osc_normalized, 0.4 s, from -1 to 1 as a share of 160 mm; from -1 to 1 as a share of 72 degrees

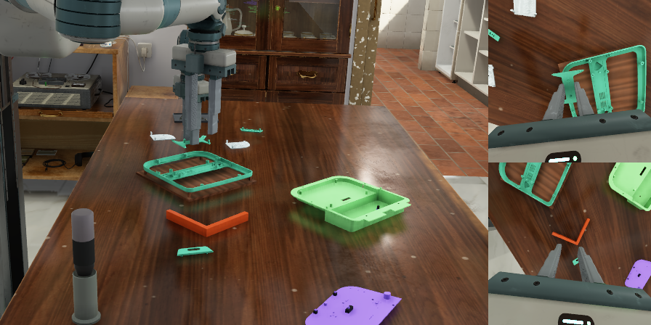R 454 -331 231, 0 0 -100, 87 -50 0, 40. L 416 66 76, 0 -1 -100, 56 -83 0, 23. Base. Camera 487 -1757 654, 4 94 -33, 100 -3 4

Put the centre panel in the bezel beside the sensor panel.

[0.000, -0.002, -0.001, 0.000, 0.000, 0.000, 0.38, -0.094, -0.218, -0.109, 0.002, 0.000, 0.048, 0.75, 0.000, 0.000, 0.000]
